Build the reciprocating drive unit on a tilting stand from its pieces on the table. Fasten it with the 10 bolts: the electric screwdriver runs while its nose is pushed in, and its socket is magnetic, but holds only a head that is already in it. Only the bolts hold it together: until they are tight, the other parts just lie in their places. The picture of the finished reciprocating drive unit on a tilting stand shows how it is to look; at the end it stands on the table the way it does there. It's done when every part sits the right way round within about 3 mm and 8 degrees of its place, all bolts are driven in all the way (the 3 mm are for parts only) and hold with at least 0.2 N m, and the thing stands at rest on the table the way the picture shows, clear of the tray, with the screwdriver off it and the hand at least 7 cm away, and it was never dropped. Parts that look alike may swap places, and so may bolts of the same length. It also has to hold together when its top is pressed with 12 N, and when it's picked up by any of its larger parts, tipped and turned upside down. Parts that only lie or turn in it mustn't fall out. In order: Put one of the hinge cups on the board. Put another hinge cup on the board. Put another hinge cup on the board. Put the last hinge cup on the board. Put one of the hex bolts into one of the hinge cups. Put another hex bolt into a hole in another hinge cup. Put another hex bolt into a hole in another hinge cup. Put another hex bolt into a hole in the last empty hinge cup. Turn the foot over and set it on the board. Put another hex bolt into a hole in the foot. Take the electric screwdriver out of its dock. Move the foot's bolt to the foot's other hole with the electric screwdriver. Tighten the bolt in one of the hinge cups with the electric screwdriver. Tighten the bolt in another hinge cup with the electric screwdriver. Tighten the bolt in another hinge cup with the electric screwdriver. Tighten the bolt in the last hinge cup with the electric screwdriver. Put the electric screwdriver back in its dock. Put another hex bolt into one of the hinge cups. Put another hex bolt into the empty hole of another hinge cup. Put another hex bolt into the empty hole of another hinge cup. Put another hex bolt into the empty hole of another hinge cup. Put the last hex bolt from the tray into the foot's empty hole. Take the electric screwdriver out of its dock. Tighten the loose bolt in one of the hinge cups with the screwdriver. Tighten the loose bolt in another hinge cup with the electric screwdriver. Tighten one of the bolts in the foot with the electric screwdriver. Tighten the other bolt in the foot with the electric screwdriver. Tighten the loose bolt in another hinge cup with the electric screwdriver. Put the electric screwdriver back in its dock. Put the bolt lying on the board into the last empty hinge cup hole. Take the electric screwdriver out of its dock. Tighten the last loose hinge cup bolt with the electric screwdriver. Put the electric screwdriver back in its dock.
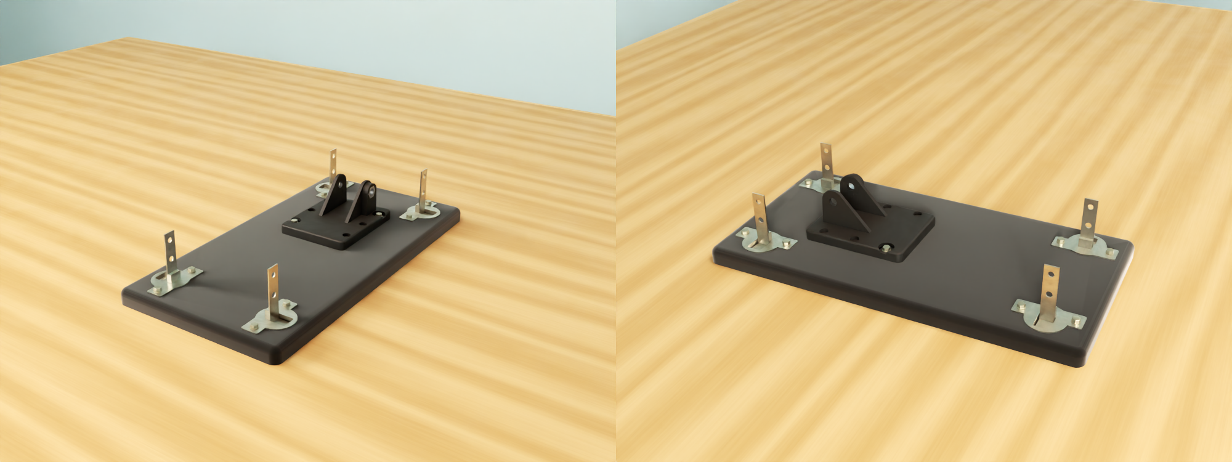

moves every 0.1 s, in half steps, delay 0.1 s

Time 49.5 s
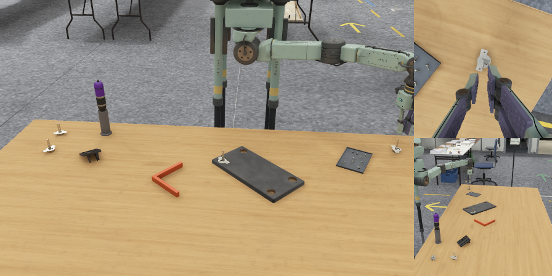C531 R683674558500600499600500507015e631623632

R499512504500528500500
R500500500500512500500
R500502502
hold
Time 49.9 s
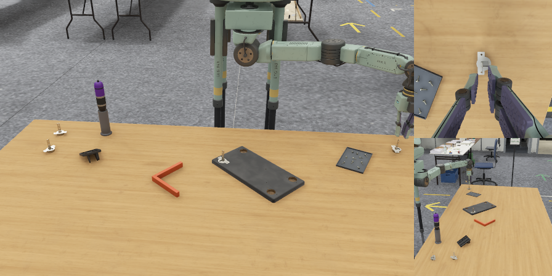C531 R683677558500600499599500489015e631623633

hold
hold
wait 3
R500504500
hold
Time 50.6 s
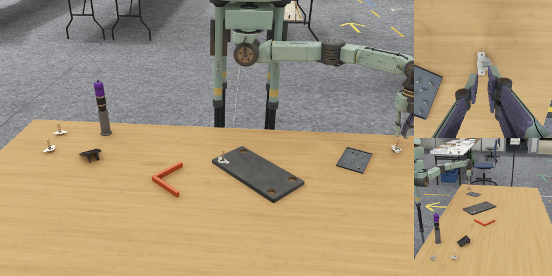C531 R683677558500600499599500489015e632623633

hold
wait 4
R500504498
R499512498
R499524498500500498500
